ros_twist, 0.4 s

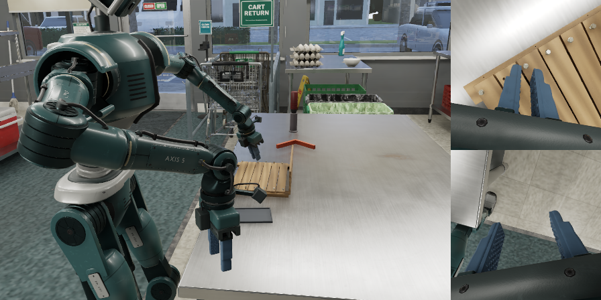R 375 -335 151, 0 0 -100, 50 -87 0, 56. L 391 577 51, 25 25 -93, 70 -71 0, 13. Base. Camera 496 -1068 631, -13 94 -32, 99 13 -2

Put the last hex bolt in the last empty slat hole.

right_twist: {linear: {x: 0.000, y: 0.000, z: 0.000}, angular: {x: 0.00, y: 0.00, z: 0.00}}
right_gripper: {position: 0.056}
left_twist: {linear: {x: -0.014, y: -0.154, z: 0.025}, angular: {x: -0.41, y: 0.34, z: 0.42}}
left_gripper: {position: 0.017}
cmd_vel: {linear: {x: 0.000, y: 0.000}, angular: {z: 0.000}}
